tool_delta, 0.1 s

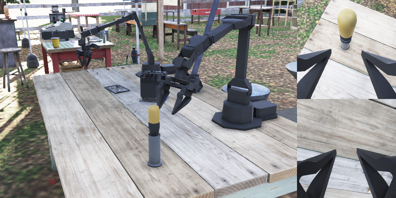R -436 433 2051, -4 100 0, -66 -2 75, 42. L 53 350 951, -39 85 -36, -69 -1 73, 62. Camera 525, -1 31 95, 100 2 0

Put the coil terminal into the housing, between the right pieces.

R465529508500500531500 L500500500500500500500
